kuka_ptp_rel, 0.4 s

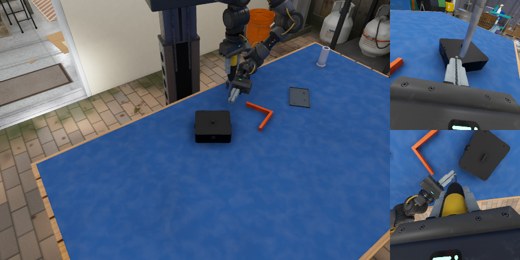R joints 98 -11 -111 92 -68 7 -7, 433 64 247, 0 0 -100, 34 -94 0, 36. L joints 28 36 -103 96 43 -6 -141, 433 75 83, 69 -69 -22, -71 -71 0, 2. Torso joints 852. Base. Camera 1326 -392 873, -68 22 -70, 33 94 -2

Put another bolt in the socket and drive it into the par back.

R: PTP_REL {A1 -1.05, A2 1.41, A3 -0.37, A4 -2.06, A5 1.66, A6 0.70, A7 -3.14}
R: GRIP(0.2)
L: GRIP(0.3)
